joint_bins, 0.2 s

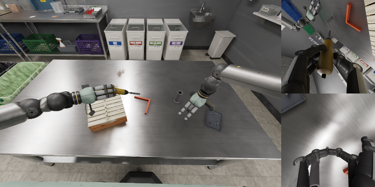R joints 89 51 -107 87 -68 11 -5, 538 -313 76, -6 18 -98, -66 73 18, 0, tips 0 -8 128, 23 90 139, 0 5 130, -23 93 137. L joints 62 82 -87 125 -1 12 26, 520 161 271, 51 -82 -25, 48 51 -71, 31, tips 0 21 144, 23 -14 144, 0 -28 146, -23 -17 145. Torso joints 731. Base. Camera 133 2 695, 66 1 -75, 2 -100 0

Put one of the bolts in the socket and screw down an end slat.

122 116 144 126 121 133 191 0 128 128 128 128 128 128 128 128 128 128 128 128 128 128 128 128 128 128 128 32 128 128 128 128 128 128 128 128 128 128 128 128 128 128 128 128
